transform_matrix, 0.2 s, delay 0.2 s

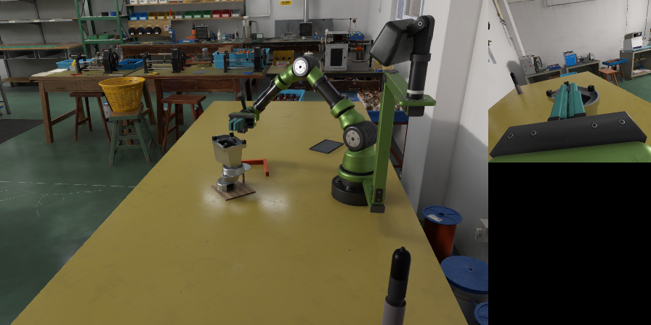R 432 -49 227, 17 98 7, 98 -17 0, 6. Camera 173 1244 648, 16 -91 -39, -99 -16 -4
matrix: -0.017 0.985 0.173 0.432 -0.071 -0.174 0.982 -0.049 0.997 0.005 0.073 0.227; gripper: 0.006

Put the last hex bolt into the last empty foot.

matrix: -0.017 0.985 0.172 0.438 -0.072 -0.173 0.982 -0.052 0.997 0.004 0.074 0.228; gripper: 0.000
